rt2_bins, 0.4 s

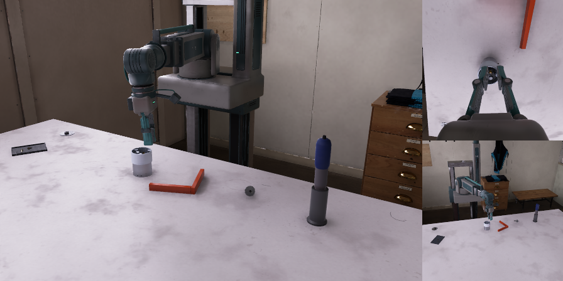R 559 193 119, -2 7 -100, 91 42 1, 18. Base. Camera 1387 972 515, -78 -53 -34, -56 83 0

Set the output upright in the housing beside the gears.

0 114 180 129 139 133 76 208 128 128 128
